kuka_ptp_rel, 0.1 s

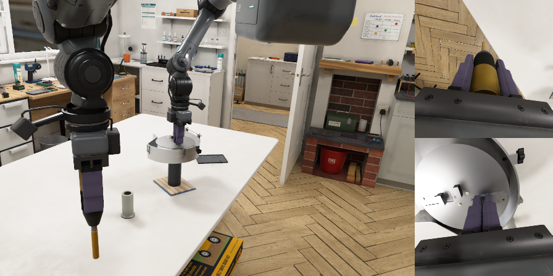R joints 44 82 -103 114 -34 -26 79, 212 -420 208, 1 0 -100, -50 87 -1, 7. L joints 98 55 -125 118 -63 -8 -15, 380 289 363, -1 0 -100, 27 -96 0, 36. Torso joints 688. Base. Camera 264 802 652, -12 -94 -33, -99 11 6

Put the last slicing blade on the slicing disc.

R: PTP_REL {A1 0.04, A2 -0.14, A3 0.05, A4 -0.13, A5 -0.11, A6 0.15, A7 0.09}
R: GRIP(20.5)
L: GRIP(27.4)
